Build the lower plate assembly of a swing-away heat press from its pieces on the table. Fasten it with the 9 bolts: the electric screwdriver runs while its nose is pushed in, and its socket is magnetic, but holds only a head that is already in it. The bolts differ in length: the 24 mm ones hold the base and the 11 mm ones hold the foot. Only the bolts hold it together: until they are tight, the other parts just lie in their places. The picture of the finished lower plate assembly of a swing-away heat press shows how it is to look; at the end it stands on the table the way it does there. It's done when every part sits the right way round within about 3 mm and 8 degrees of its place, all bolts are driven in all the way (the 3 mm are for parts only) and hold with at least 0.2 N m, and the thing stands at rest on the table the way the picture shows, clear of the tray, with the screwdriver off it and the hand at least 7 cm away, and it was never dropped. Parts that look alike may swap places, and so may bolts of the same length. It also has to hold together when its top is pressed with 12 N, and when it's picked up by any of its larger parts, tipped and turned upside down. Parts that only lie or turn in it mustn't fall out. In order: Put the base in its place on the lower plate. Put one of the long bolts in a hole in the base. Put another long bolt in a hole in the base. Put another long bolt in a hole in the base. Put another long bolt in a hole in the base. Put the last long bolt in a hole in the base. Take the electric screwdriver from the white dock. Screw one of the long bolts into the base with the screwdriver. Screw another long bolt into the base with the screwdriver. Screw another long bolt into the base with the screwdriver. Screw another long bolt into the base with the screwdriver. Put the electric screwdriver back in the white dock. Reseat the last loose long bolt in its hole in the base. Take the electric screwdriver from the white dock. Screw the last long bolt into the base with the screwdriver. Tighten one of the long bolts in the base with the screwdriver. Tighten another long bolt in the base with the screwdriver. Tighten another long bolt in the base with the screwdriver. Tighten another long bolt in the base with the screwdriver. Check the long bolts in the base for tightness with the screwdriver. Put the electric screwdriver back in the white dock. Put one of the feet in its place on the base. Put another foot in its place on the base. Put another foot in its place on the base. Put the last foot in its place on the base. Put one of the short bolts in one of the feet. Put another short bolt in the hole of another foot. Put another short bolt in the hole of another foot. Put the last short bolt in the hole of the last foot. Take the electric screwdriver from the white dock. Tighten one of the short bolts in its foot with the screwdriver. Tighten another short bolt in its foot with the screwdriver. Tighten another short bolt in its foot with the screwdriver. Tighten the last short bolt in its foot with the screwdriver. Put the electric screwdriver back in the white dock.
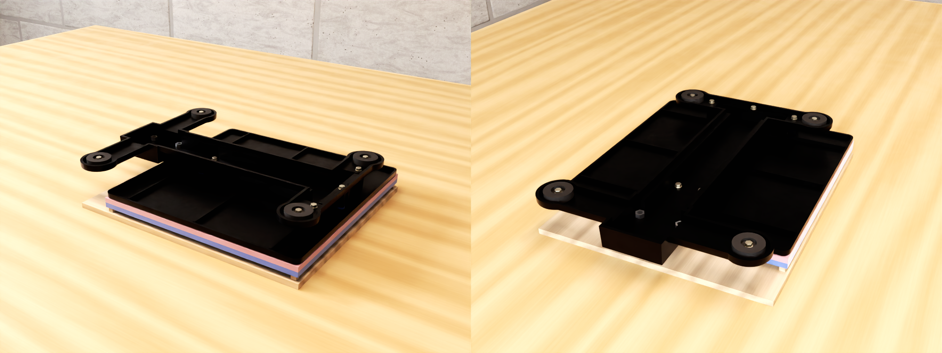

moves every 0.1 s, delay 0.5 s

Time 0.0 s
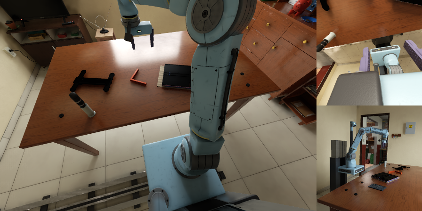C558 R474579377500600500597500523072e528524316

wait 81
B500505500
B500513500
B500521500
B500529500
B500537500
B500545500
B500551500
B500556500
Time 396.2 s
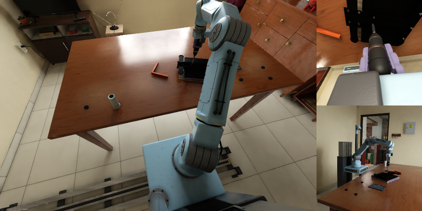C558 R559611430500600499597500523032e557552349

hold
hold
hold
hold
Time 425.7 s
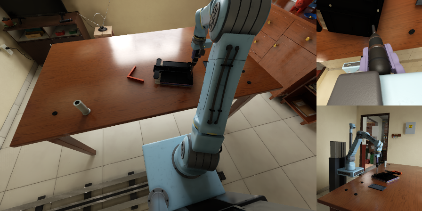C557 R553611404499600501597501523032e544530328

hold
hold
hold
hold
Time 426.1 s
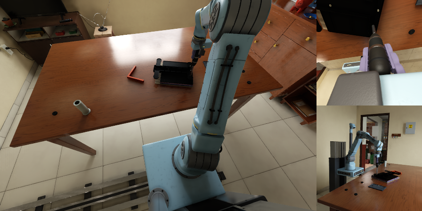C557 R552611404499600501597501523032e544530328

R502504500500500499500
hold
Re495500502
hold
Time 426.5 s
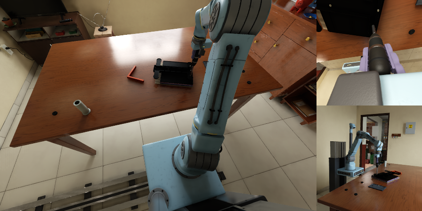C557 R552611404499600501597501523032e544530328

hold
hold
R502504500
hold
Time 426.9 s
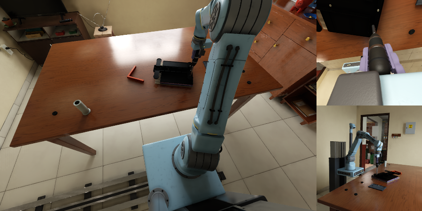C557 R553611404499600501597501523032e544530328

hold
hold
R502504500
hold
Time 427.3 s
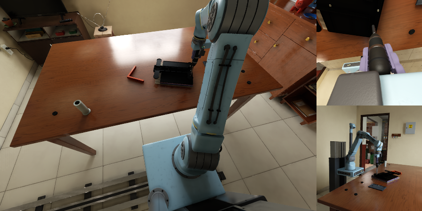C557 R553611404499600501597501523032e543530328

hold
hold
hold
hold
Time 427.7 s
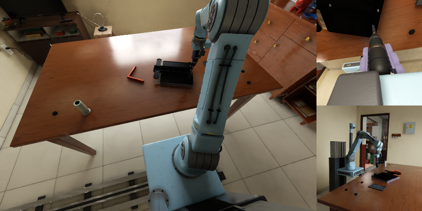C557 R553612404499600501597501523032e543530328

hold
hold
hold
hold
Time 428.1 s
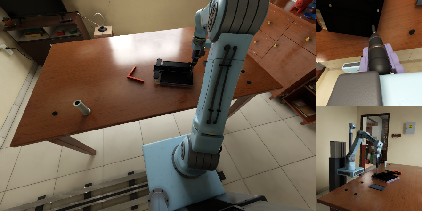C557 R553612404499600501597501523032e543530328

hold
R502504500
hold
R502505500
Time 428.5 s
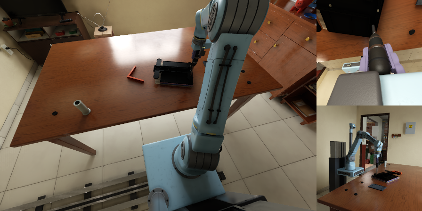C557 R553612404499600501597501523032e543530328

hold
hold
hold
hold
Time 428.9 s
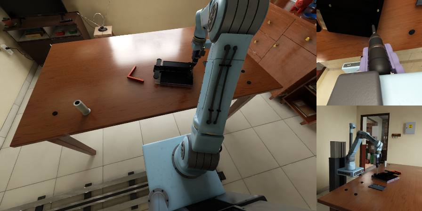C557 R553612404499600501597501523032e543530328

R502505500
hold
hold
hold
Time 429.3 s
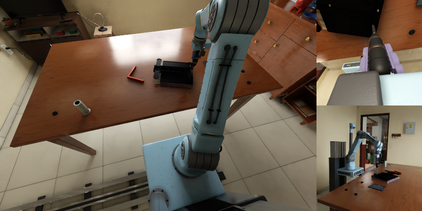C557 R553612404499600501597501523032e543531329

hold
hold
hold
hold
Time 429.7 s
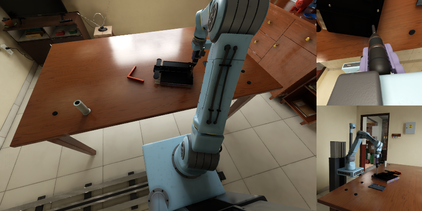C557 R553612404499600501597501523032e543531329

hold
R502501501
R502498501
hold
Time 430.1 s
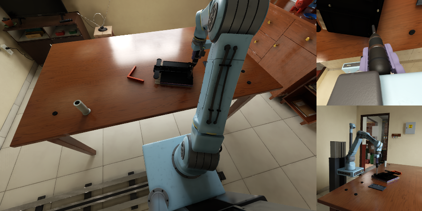C557 R553612404499600501597501523032e543531329

hold
R501501500
hold
hold
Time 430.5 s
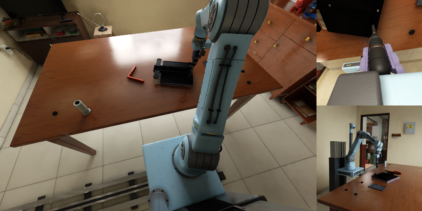C558 R553611404499600500597501523032e543531329

hold
hold
hold
hold
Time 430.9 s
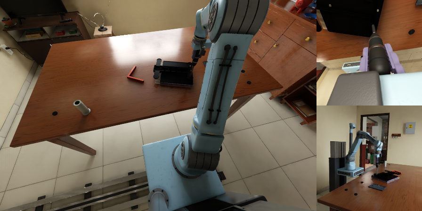C558 R553611404499600501597501523032e543530328

hold
hold
hold
hold
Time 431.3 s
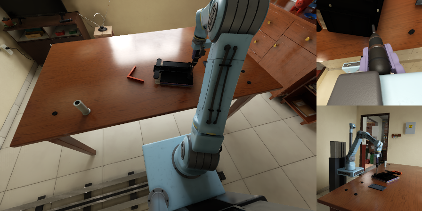C558 R553611404499600501597501523032e543530328

hold
hold
hold
hold
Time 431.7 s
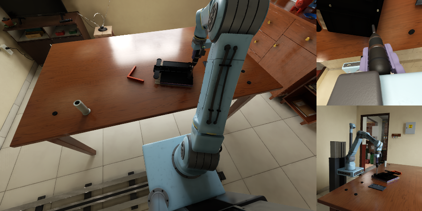C558 R553611404499600501597501523032e543530328

hold
hold
hold
hold
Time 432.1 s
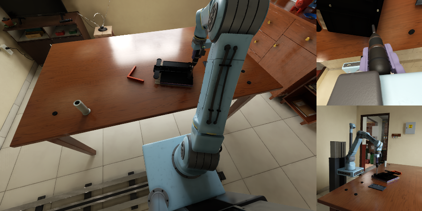C558 R553611404499600501597501523032e543530328

hold
hold
hold
hold
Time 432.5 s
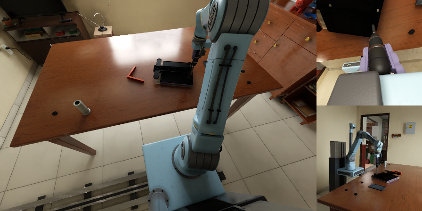C558 R553611404499600501597501523032e543530328

hold
hold
hold
hold
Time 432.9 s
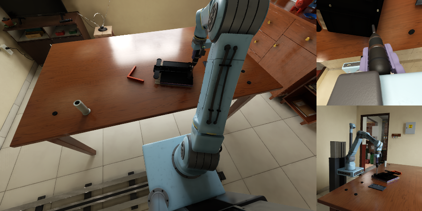C558 R553611404499600501597501523032e543530328

hold
hold
hold
hold
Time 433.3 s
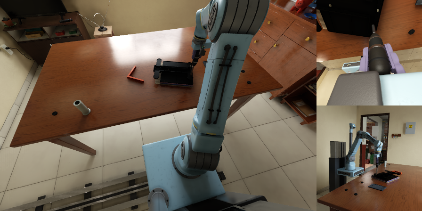C558 R553611404499600501597501523032e543530328

hold
hold
hold
hold
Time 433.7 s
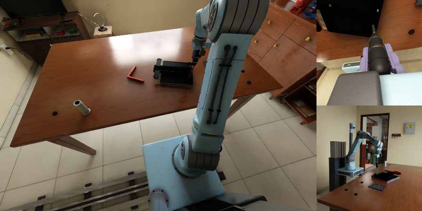C558 R553611404499600501597501523032e543530328

hold
hold
hold
hold
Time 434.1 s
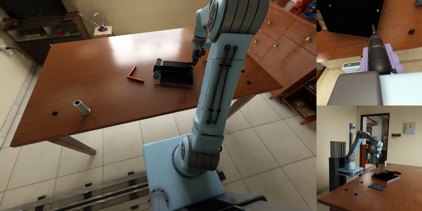C558 R553611404499600501597501523032e543530328

hold
hold
hold
hold
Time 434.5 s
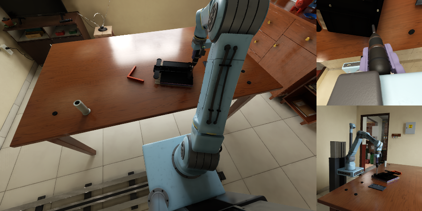C558 R553611404499600501597501523032e543530328

hold
hold
hold
hold
